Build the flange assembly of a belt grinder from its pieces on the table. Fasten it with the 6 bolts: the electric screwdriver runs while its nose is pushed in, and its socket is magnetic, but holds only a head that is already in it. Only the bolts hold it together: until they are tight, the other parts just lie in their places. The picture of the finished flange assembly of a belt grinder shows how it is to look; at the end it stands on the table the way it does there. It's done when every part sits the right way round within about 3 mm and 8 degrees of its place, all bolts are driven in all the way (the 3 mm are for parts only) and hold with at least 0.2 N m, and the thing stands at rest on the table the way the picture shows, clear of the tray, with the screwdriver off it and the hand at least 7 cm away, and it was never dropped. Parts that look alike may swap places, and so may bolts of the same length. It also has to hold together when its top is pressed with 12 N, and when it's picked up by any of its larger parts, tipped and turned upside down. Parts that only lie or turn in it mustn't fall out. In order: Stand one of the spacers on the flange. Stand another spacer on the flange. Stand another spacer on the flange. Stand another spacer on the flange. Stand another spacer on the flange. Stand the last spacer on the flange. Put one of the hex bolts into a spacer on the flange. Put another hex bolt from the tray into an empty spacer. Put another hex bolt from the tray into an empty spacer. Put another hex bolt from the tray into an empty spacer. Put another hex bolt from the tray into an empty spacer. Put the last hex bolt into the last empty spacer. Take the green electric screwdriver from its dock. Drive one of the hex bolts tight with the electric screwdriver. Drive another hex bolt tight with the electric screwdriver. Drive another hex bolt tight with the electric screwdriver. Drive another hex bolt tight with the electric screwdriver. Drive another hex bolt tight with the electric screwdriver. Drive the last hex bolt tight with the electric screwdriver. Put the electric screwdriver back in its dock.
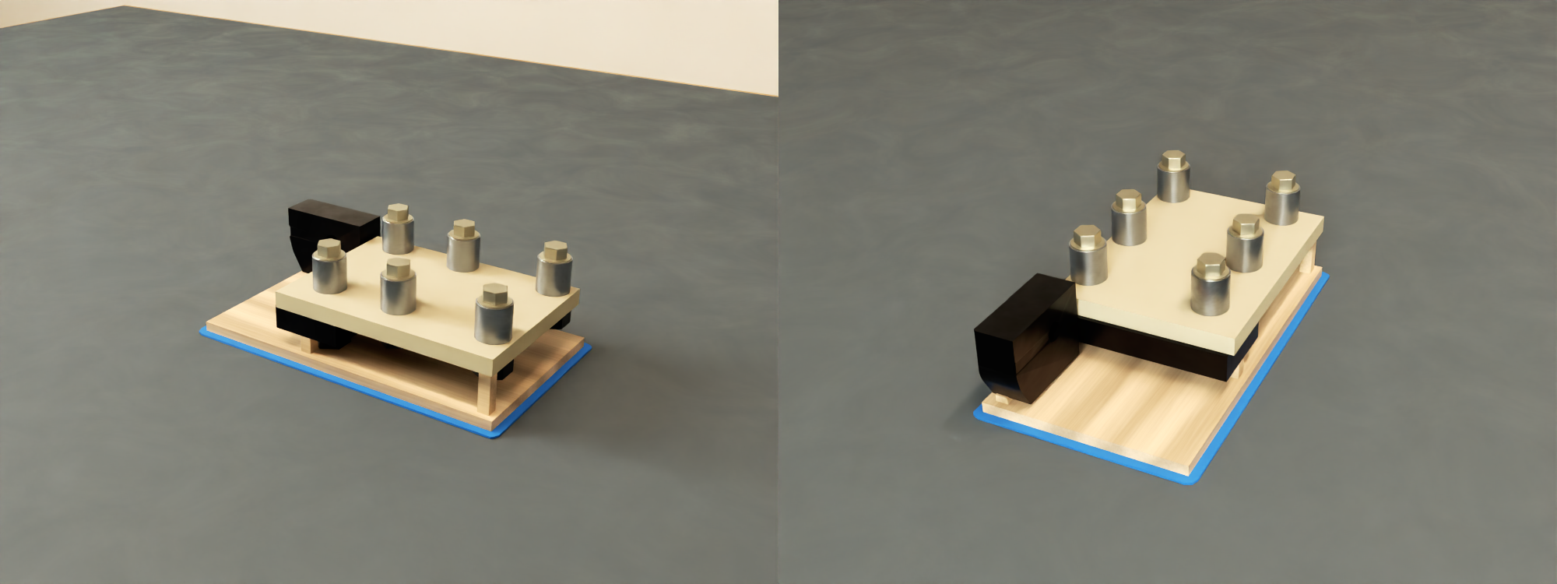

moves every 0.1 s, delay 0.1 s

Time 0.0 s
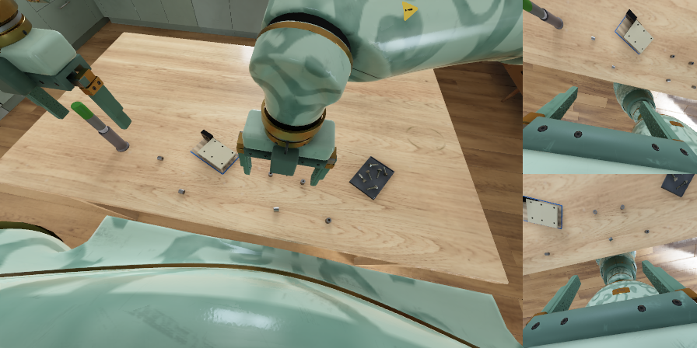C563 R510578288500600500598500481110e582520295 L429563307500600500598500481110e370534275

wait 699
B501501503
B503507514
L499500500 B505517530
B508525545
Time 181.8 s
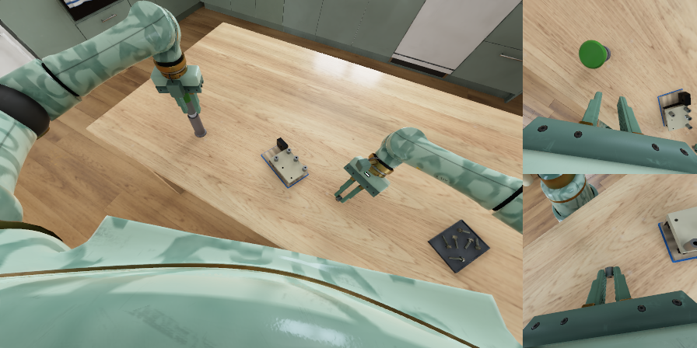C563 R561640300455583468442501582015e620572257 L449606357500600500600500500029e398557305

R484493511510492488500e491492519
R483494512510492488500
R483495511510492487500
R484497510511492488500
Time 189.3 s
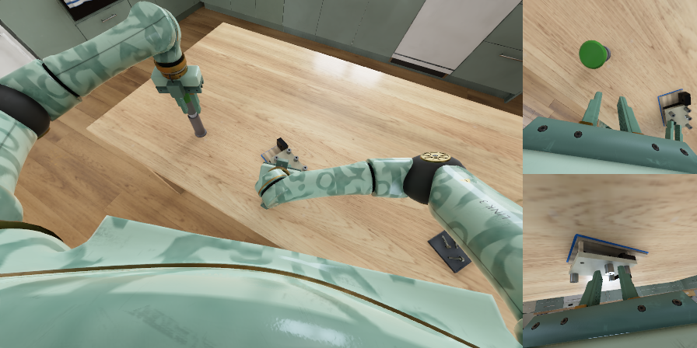C563 R520639328521571568404502527029e578576285 L449607357500600500600500500029e398557305

R521490475500513500500
R528494469500517500500
R530496467501519500500
R528497467501518500500
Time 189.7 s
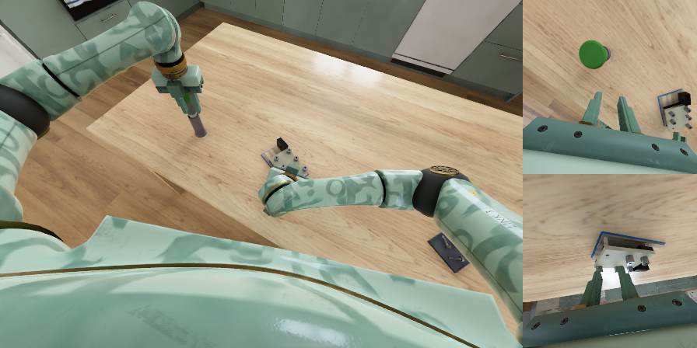C563 R530635318532571562411501545029e583582279 L449607357500600500600500500029e398557305

R522499474500514499500e507524473
R517500482500510499500
R510500485500508500500e503491509
R512500485500509500500e501462538
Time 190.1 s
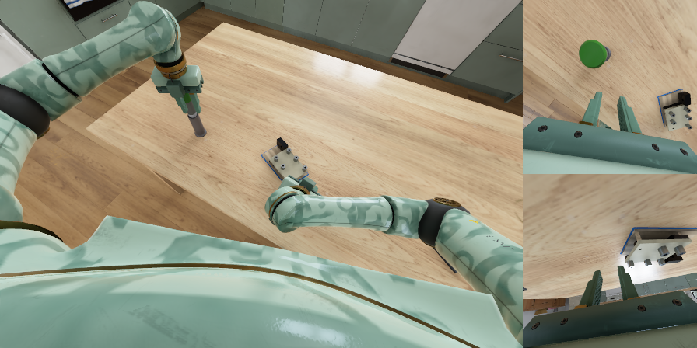C563 R540634306544571554422501562029e587592268 L449606357500600500600500500029e398557305

R518500482500511499500e498453542
R525502473500515499500e494454537
R530502466500518499500e490455532
R533501464499520499500e489461525
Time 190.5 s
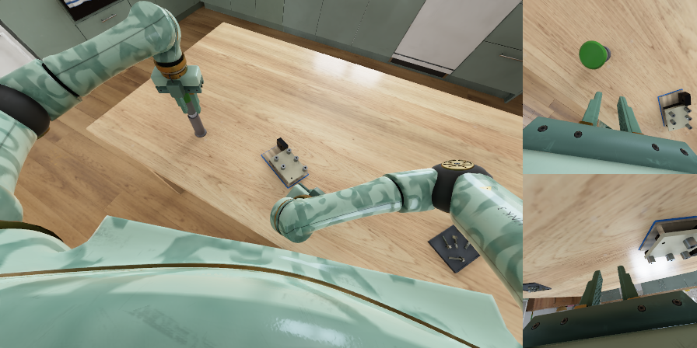C563 R547634297552571547433500574029e586575283 L449607357500600500600500500029e398557305

R532501464499520500500
R531501463499520500500
R531501462499520499500
R530500463500520499500
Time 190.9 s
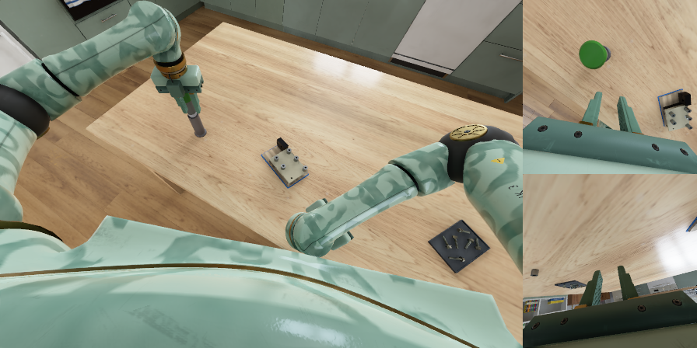C563 R561635281563571531456500590029e585563290 L449606357500600500600500500029e398557305

R530499463500520500500
R531499463500519500500e527501487
R532502463500519500500e534506480
R530505465499519499500
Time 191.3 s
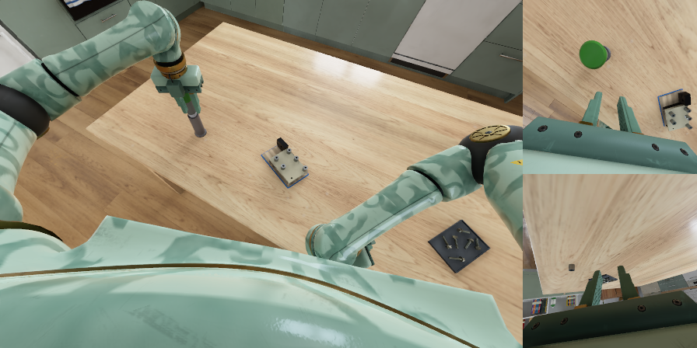C563 R574635266569571512484499599029e593562287 L449606357500600500600500500029e398557305

R528506467499519499500e534506474
R528508468500519500500
R526511472500516500500
R520514479500512500500e525507470
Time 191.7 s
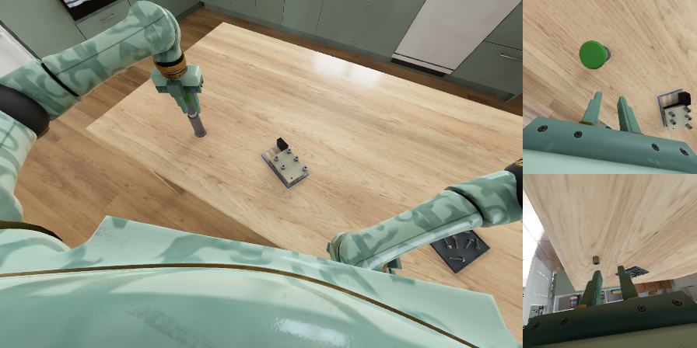C563 R587638251570571491513500599029e609565274 L449606357500600500600500500029e398557305

R513513487500508500500e518509473
R507510493500504500500e510509481
R503506497
R500502499
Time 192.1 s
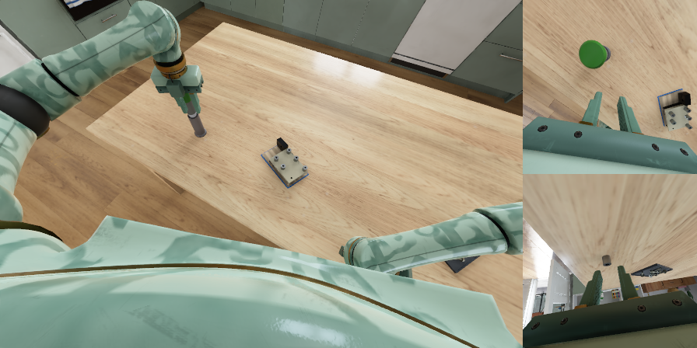C563 R593643244568571481526500597029e617568263 L449606357500600500600500500029e398557305

hold
hold
R500500500
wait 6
R500502499
R500505499
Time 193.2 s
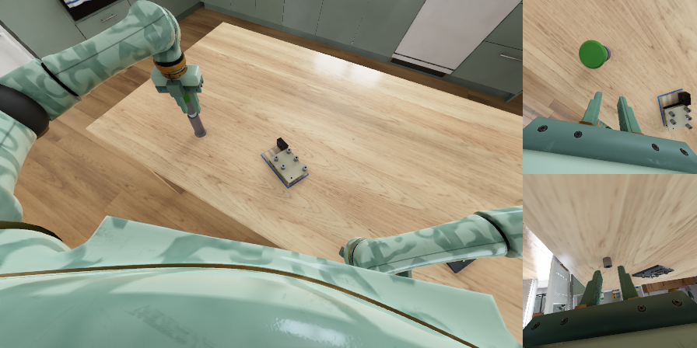C563 R593644244568571482526500597029e618568263 L449606357500600500600500500029e398557305

R499508499
R499511499e497509495
R499510499
R499506500
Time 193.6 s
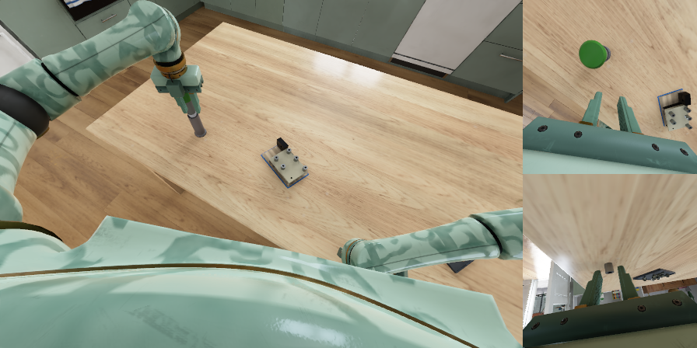C563 R593648244568571481526500597029e617571262 L449606357500600500600500500029e398557305

R499503500
R500501500
hold
R500500500500501500471
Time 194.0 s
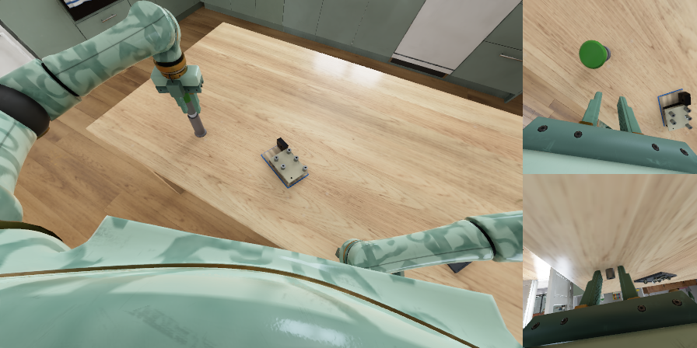C563 R593649244568571482526500597029e616572261 L449606357500600500600500500029e398557305

hold
R500500499500500500500
hold
hold
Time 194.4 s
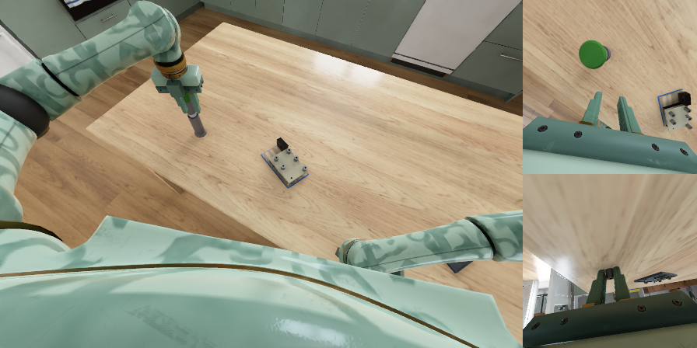C563 R593649244568571481527500596015e616572261 L449606357500600500600500500029e398557305

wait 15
R501498500
R501494501
R500489504501500504500
R499486508503500508500
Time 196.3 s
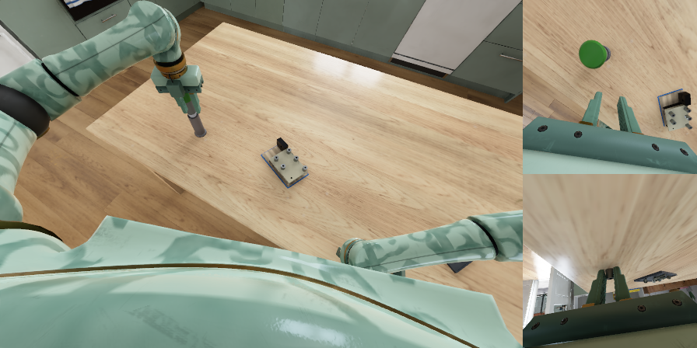C563 R593648244568571481527500596015e617571261 L449606357500600500600500500029e398557305

R498488513504500512500
R498492517504500515500
R498494521504500517500
R498496523505500518500
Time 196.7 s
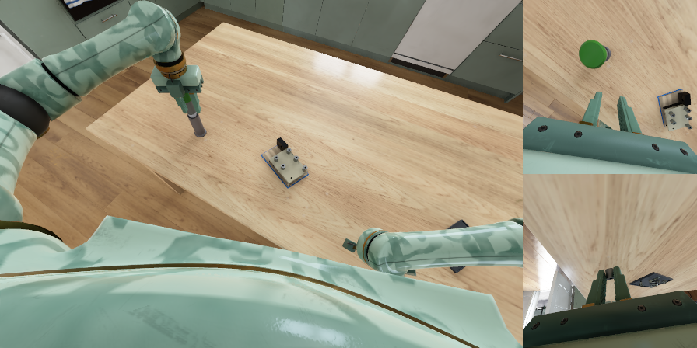C563 R592643250555582485527500596015e626564254 L449606357500600500600500500029e398557305

R497498524506500518500
R497498524506500518500
R498498524505500518500
R498499523505500518500
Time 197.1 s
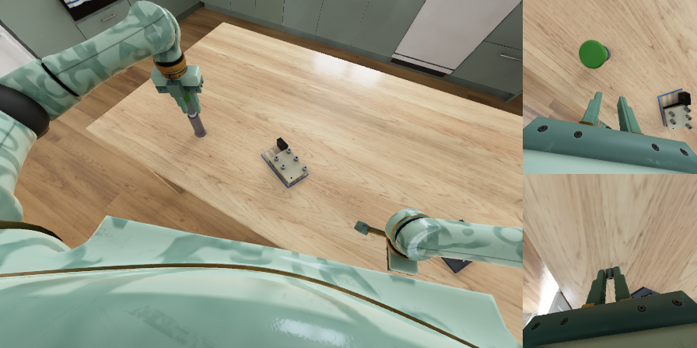C563 R591642260531595491527500596015e633555241 L449606357500600500600500500029e398557305

R498499524505500519500
R498499525505500519500
R498499525506500518500
R498499523506501518500
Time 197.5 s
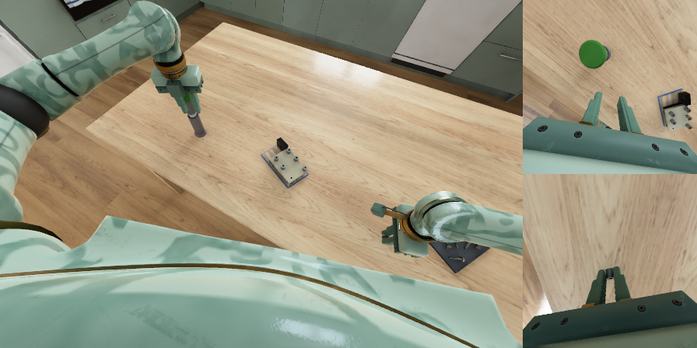C563 R590642271504600498526501596015e636550233 L449606357500600500600500500029e398557305

R498499522505501519500
R498500522505500519500
R498501523505500518500
R498502523505501518500
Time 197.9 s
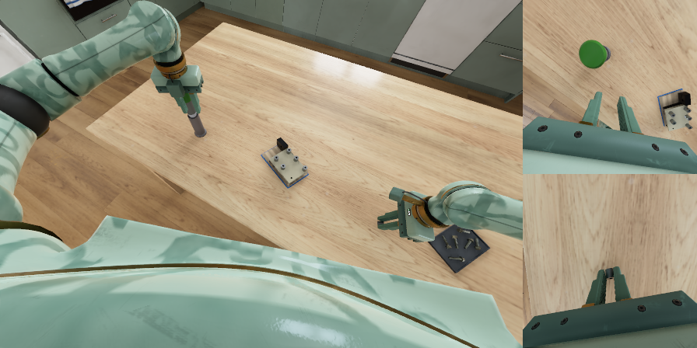C563 R589642281477597506526500597015e637548229 L449606357500600500600500500029e398557305

R498503523505501519500
R498504523505500519500
R498505522505500517500
R498506520505501517500
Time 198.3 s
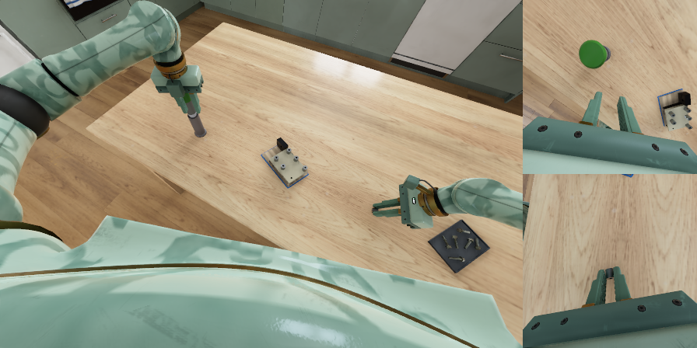C563 R589643291451586512526501597015e637550231 L449606357500600500600500500029e398557305

R498509517504501515500
R498511513504500511500
R499510507503500506500
R500507502
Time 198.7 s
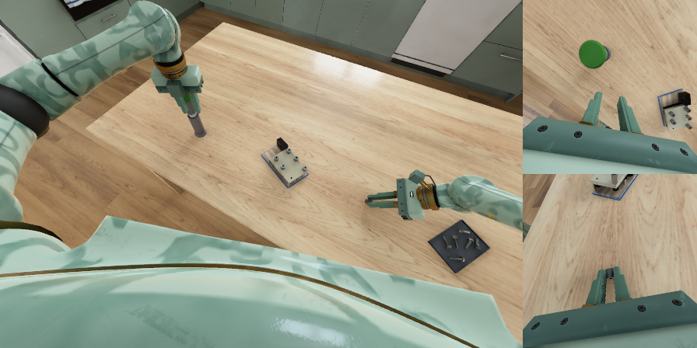C563 R588647299434573517526501597015e634559236 L449606357500600500600500500029e398557305

R500504500
hold
hold
hold
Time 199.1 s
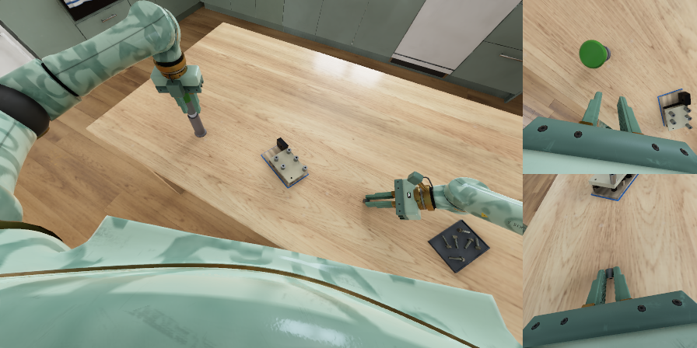C563 R588649300432571519526500596015e633561236 L449606357500600500600500500029e398557305

hold
R500500499500500500500
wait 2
R500501499
R500502500
hold
R501502500
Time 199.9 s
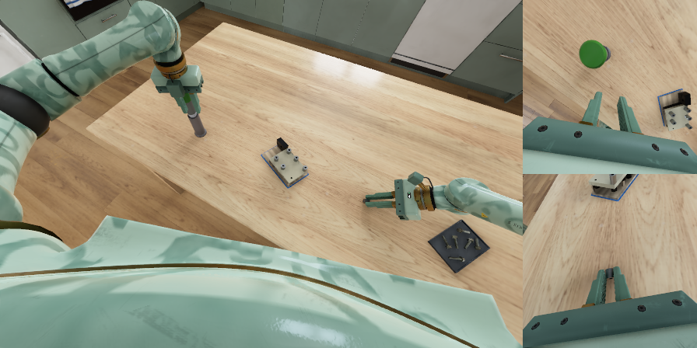C563 R588649300432571519526500596015e633561236 L449606357500600500600500500029e398557305

hold
R501502499500500499514
hold
R500501500500500500500
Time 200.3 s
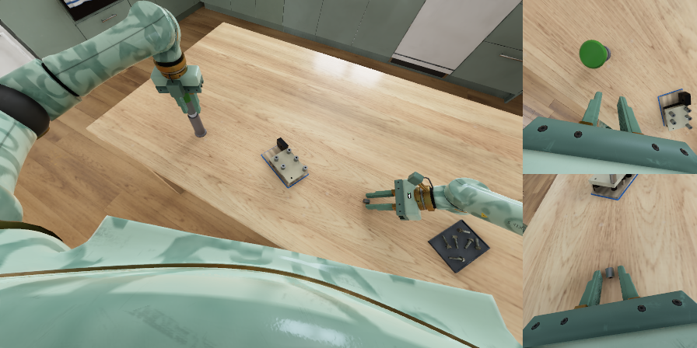C563 R588649300432571518526500596029e633561236 L449606357500600500600500500029e398557305

hold
hold
hold
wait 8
R500499500499500498500
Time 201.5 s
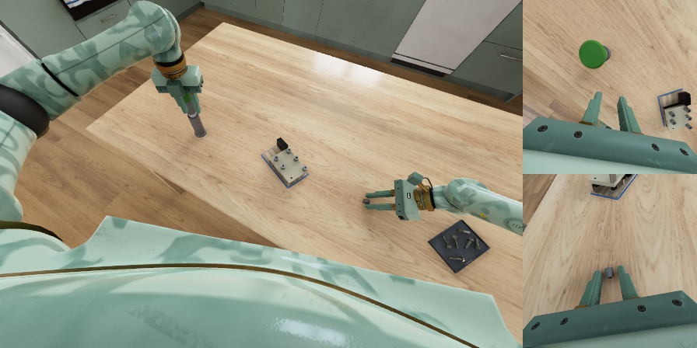C563 R588649300432571518526500596029e633561236 L449606357500600500600500500029e398557305

R500499500498500495500
R499499500497500491500
R499500499497500487500
R500499500496500484500
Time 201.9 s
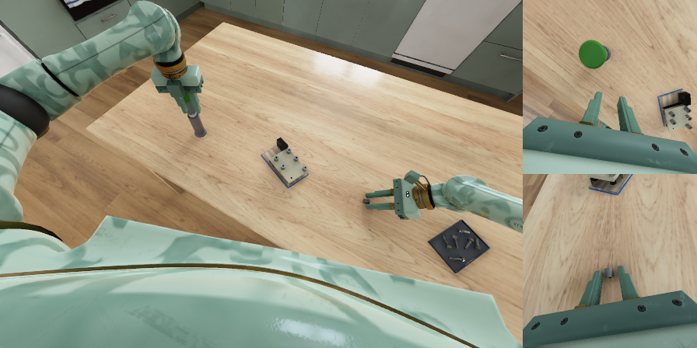C563 R588649300437576516526501596029e633559237 L449606357500600500600500500029e398557305

R499499500495500483500
R499499500495500483500
R500499500495500483500
R500499500495500482500
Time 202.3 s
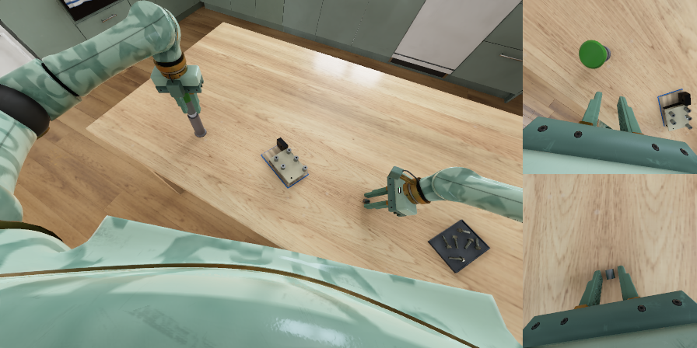C563 R588649300458590511527501596029e634554242 L449606357500600500600500500029e398557305

R500500499495500482500
R500500500495500482500
R500499500495500483500
R500499500495500483500
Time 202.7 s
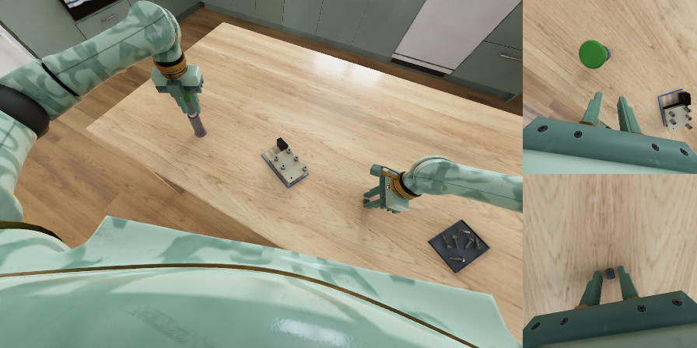C563 R588649300484599504527500596029e631552250 L449606357500600500600500500029e398557305

R500499499495500483500
R500500499495500483500
R500500499495500482500
R500500500495500482500
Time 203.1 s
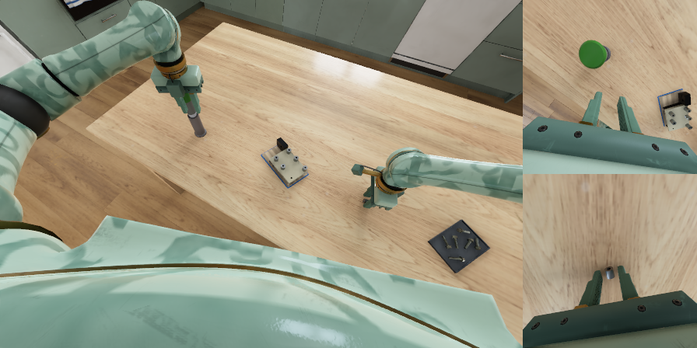C563 R588649300509600497527501596029e626552261 L449606357500600500600500500029e398557305

R500499500495500482500
R500499499495500483500
R500499499495500483500
R500500499495500483500
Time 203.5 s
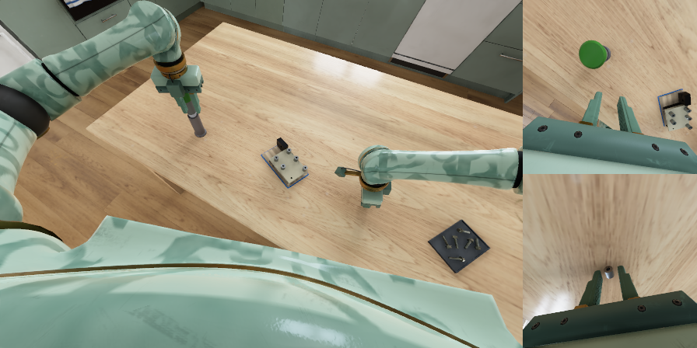C563 R588649300535593490527500596029e616553273 L449606357500600500600500500029e398557305

R500500499495500483500
R500499500495500483500e472513517
R499499500496500484500
R499500499497500487500e478511510
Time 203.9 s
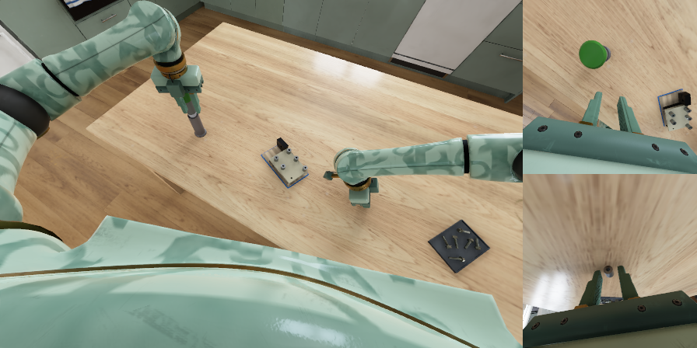C563 R588648300558580484527500596029e604556282 L449606357500600500600500500029e398557305

R500499500498499492500
R499500499499499496500
hold
hold
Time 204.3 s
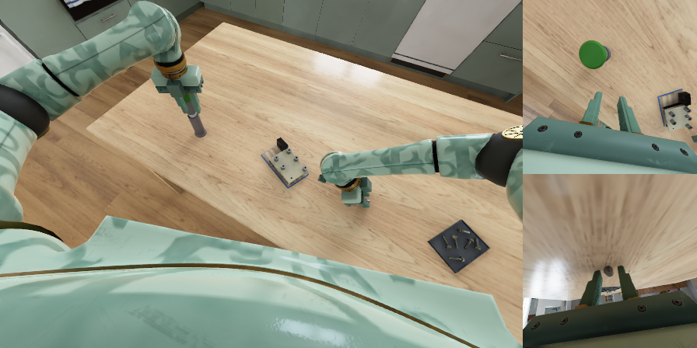C563 R588649300568571482526500597029e597560286 L449606357500600500600500500029e398557305

R500499500
hold
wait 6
R500501499
R501503499500501500500
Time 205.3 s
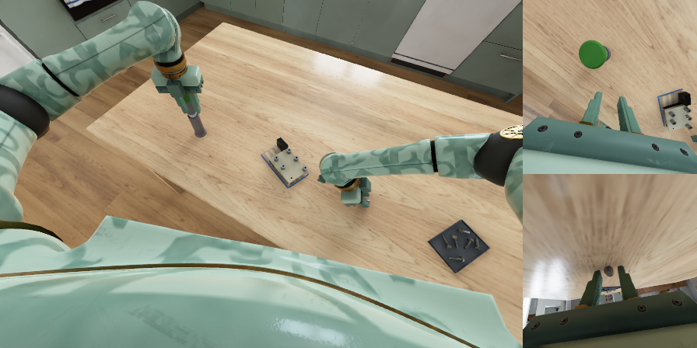C563 R588649300569571482526500597029e597560286 L449606357500600500600500500029e398557305

hold
R500501500
R500501500
hold
hold
